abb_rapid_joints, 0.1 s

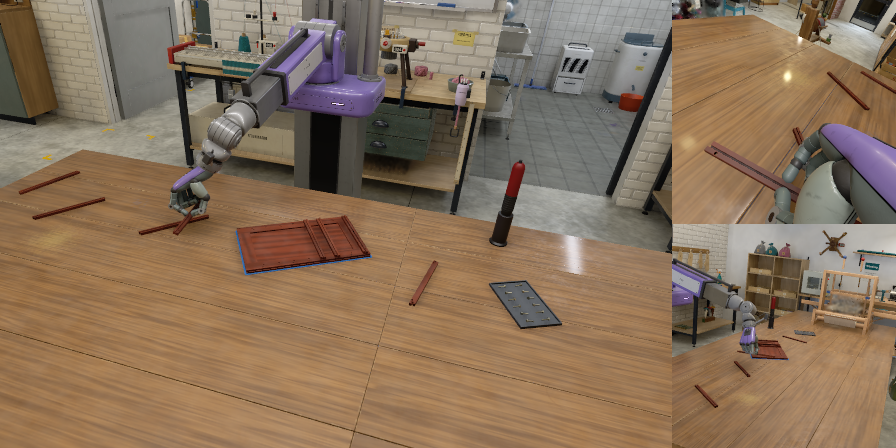R joints 4 77 129 -27 -56 94, 737 -105 58, 29 22 -93, 19 -97 -17, 0, tips 18 36 104, 19 58 104, 7 33 76, -8 29 69, -17 31 61. Torso joints 655. Base. Camera 1607 496 663, -83 -21 -52, -27 96 5
MoveAbsJ [4.2,77.0,128.6,-27.2,-56.0,93.7], vmax, fine, tool0;
g_MoveTo 0.0;
Set_thumb [17.8,36.2,104.3];
Set_index [18.9,57.8,103.6];
Set_middle [6.8,32.6,76.0];
Set_ring [-8.1,29.1,68.8];
Set_little [-16.9,30.7,61.1];
Set_torso [655.0];
Set_base [0.0,0.0,0.0];

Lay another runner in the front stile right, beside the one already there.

MoveAbsJ [-0.2,77.1,118.4,-26.7,-56.7,94.3], vmax, fine, tool0;
Set_thumb [17.7,37.2,102.0];
Set_index [19.1,55.6,102.3];
Set_middle [6.7,32.6,75.8];
Set_ring [-8.3,29.2,67.1];
Set_little [-16.9,30.8,62.2];
